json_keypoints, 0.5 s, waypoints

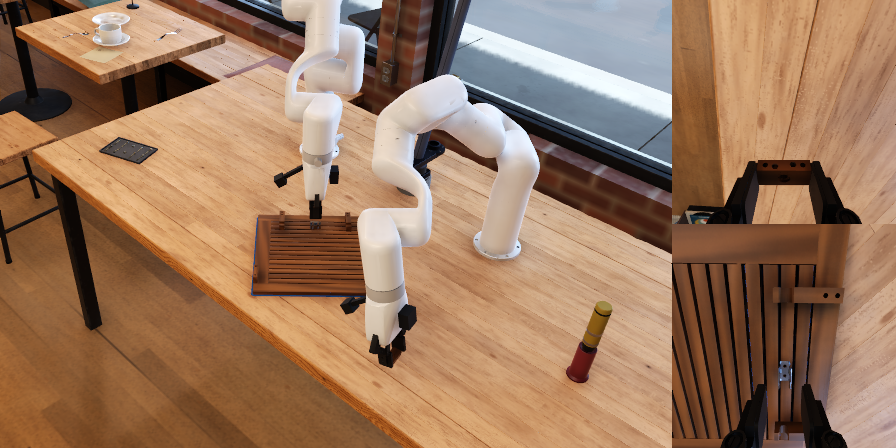R 371 -50 84, 0 1 -100, -70 -72 -1, 30. L 624 411 92, -6 19 -98, -99 -17 3, 45. Camera 1456 942 1137, -61 -52 -60, -68 73 6
{"right": {"points": [371.6, -51.4, 203.8, 388.8, -31.8, 84.0, 353.7, -68.0, 83.7]}, "left": {"points": [631.2, 388.7, 210.0, 592.4, 405.9, 93.2, 656.0, 416.6, 91.4]}}

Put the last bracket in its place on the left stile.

{"right": {"points": [411.5, -59.9, 252.6, 406.7, -19.1, 137.5, 382.8, -58.7, 133.8]}, "left": {"points": [587.4, 349.6, 252.7, 560.3, 353.8, 132.5, 611.3, 330.5, 133.3]}}
